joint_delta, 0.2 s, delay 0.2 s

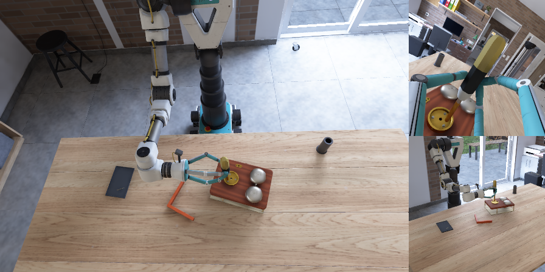R joints 32 1 2 77 89 -91 17, 628 66 977, 3 100 -1, 100 -3 1, 19, tips 0 -25 198, 5 10 195, -6 9 195. Torso joints 399. Base. Camera 951 65 1808, -49 -9 -86, -2 100 -9

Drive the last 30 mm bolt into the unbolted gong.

R426528522630442555655501t500533488i483476489m523478486 B500500500
